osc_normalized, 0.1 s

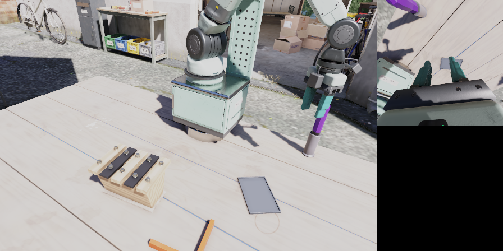R 60 389 255, 6 -3 -100, 57 82 1, 45. Camera 817 419 596, -72 -45 -53, -55 84 2

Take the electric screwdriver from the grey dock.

[-0.136, 0.031, 0.012, 0.004, 0.022, 0.047, 0.05]
